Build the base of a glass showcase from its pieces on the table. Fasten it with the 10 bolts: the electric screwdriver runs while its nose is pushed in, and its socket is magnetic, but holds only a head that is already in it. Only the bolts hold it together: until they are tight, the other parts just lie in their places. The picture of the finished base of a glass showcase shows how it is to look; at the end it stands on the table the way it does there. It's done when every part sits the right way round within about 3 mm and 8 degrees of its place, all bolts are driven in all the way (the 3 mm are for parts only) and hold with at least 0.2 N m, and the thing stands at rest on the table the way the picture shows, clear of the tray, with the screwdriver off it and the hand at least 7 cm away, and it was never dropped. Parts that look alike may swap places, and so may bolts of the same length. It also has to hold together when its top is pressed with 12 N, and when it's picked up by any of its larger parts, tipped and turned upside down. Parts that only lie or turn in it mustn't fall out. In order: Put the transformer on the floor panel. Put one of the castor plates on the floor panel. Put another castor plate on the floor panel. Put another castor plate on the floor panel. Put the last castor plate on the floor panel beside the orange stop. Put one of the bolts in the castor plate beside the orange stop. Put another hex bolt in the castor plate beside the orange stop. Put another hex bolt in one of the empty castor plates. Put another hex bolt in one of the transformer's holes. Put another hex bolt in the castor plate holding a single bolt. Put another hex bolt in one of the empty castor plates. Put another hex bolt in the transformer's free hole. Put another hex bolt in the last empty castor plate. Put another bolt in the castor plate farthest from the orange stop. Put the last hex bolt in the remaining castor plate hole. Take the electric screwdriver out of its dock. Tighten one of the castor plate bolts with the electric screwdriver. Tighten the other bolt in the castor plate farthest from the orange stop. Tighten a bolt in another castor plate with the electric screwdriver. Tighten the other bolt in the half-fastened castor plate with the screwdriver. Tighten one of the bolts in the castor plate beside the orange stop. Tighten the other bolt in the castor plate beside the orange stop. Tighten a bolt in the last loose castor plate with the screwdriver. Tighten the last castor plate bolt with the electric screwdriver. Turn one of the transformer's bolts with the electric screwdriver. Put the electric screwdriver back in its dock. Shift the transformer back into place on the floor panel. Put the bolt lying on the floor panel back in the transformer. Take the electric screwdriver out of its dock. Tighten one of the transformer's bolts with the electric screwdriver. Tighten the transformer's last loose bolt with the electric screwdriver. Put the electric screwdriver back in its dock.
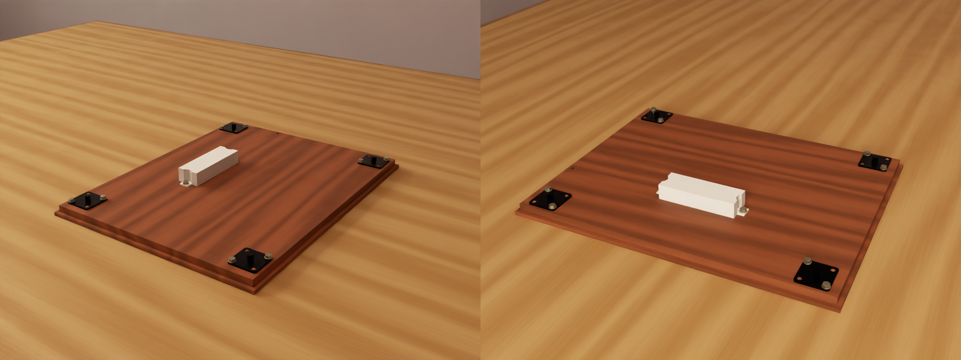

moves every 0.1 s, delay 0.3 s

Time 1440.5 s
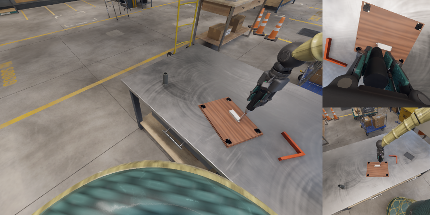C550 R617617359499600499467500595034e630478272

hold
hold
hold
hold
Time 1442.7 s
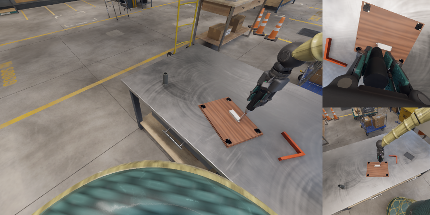C550 R617617359499600499467500595034e630478272

hold
hold
hold
hold
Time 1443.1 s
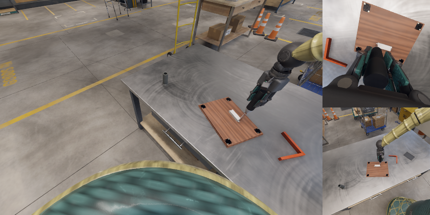C550 R617617359499600499467500595034e630478272

hold
hold
hold
hold
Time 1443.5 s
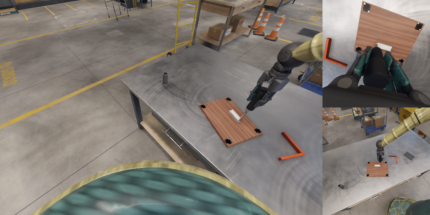C550 R617617359499600499467500595034e630478272

hold
hold
hold
hold
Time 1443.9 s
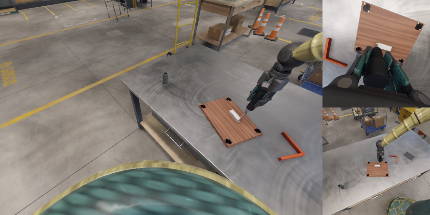C550 R617617359499600499467500595034e630478272

hold
hold
hold
hold
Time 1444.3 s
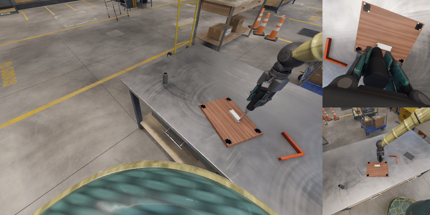C550 R617617359499600499467500595034e630478272

hold
hold
hold
hold
